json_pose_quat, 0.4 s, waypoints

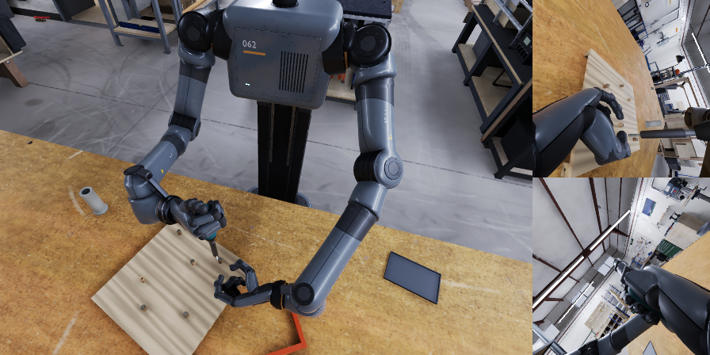R 501 -4 1101, -50 83 24, 86 47 18, 0, tips 69 94 79, 24 40 80, 6 35 74, -12 28 65. L 558 -17 871, -55 -83 5, -73 51 46, 10, tips 17 -28 107, 26 -65 109, 6 -44 74, -13 -40 67. Base. Camera 780 136 1542, -63 -15 -76, -25 97 2
{"right": {"position": [0.501, -0.004, 1.101], "rotation": [0.646, -0.253, -0.564, -0.448], "gripper": 0.000, "thumb": [0.069, 0.094, 0.079], "index": [0.024, 0.040, 0.080], "middle": [0.006, 0.035, 0.074], "ring": [-0.012, 0.028, 0.065]}, "left": {"position": [0.558, -0.017, 0.871], "rotation": [0.700, 0.460, -0.515, 0.181], "gripper": 0.010, "thumb": [0.017, -0.028, 0.107], "index": [0.026, -0.065, 0.109], "middle": [0.006, -0.044, 0.074], "ring": [-0.013, -0.040, 0.067]}, "base": [0.000, 0.000, 0.000]}

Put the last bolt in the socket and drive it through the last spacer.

{"right": {"position": [0.521, -0.047, 1.097], "rotation": [0.640, -0.261, -0.563, -0.453], "thumb": [0.066, 0.095, 0.079], "index": [0.024, 0.040, 0.075], "middle": [0.006, 0.037, 0.069], "ring": [-0.012, 0.032, 0.060]}, "left": {"position": [0.569, -0.005, 0.907], "rotation": [0.677, 0.512, -0.462, 0.256], "index": [0.025, -0.065, 0.109], "middle": [0.006, -0.044, 0.075]}}
